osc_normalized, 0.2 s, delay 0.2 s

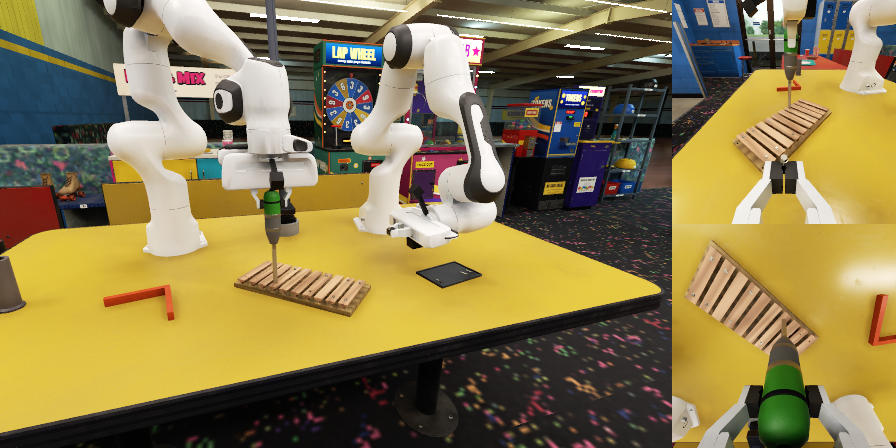R 435 -93 224, -2 0 -100, 0 -100 0, 36. L 454 198 134, -1 -99 -11, -100 1 0, 2. Camera 1155 -174 401, -91 29 -30, 30 95 1

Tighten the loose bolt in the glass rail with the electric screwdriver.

[0.000, 0.000, 0.000, 0.000, 0.000, 0.000, 1.00, 0.000, 0.000, 0.000, 0.000, 0.000, 0.000, 1.00]
